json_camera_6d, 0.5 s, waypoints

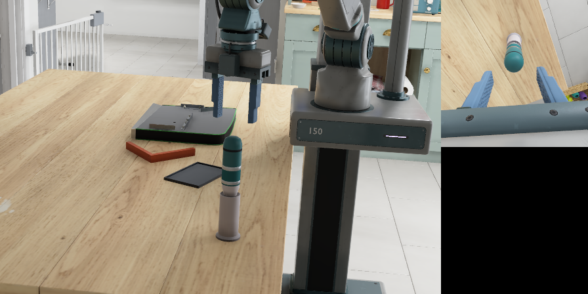R 27 -62 1350, -5 96 29, 89 17 -43, 60. Base. Camera 581, 4 -96 -29
{"arm": {"position": [0.027, -0.062, 1.350], "rotation": [0.461, -0.239, 0.855, 0.886, 0.173, -0.430], "gripper": 0.060}, "base": [0.000, 0.000, 0.000]}

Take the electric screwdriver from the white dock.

{"arm": {"position": [0.025, -0.043, 1.355], "rotation": [0.463, -0.244, 0.852, 0.885, 0.178, -0.430], "gripper": 0.055}, "base": [0.000, 0.000, 0.000]}
